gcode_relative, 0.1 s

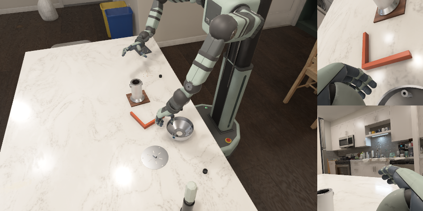R 519 -138 914, 9 90 -43, 92 9 38, 81, tips 12 -32 89, 18 110 90, 3 110 91, -10 111 88. L 490 340 833, -18 8 -98, -83 53 19, 33, tips 13 -16 104, 18 -62 105, 3 -62 105, -10 -62 102. Base. Camera 733 978 1613, -22 -68 -70, -95 31 -1

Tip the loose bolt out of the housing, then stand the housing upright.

T1 G91 G1 X-1.9 Y14.2 Z-9.1 A4.9 B1.8 C-3.5 S80.6
T2 G91 G1 X-0.3 Y0.2 Z1.6 A-0.2 B-0.6 C0.0 S33.7
